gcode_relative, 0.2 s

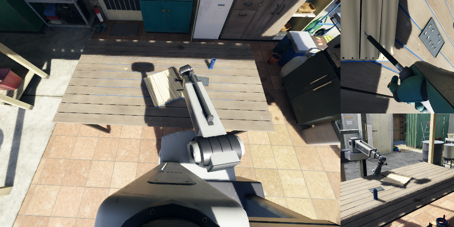R 471 31 76, -75 -12 -65, 63 -44 -65, 0, tips 36 65 102, 18 32 74, 5 29 74, -9 26 68, -20 27 70. Base. Camera 10 173 884, 36 1 -93, 3 -100 0

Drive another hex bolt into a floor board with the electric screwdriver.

G91 G1 X-1.2 Y13.8 Z5.4 A-3.3 B-0.9 C7.1 S0.0
M100 (thumb) -0.2 -0.9 0.0
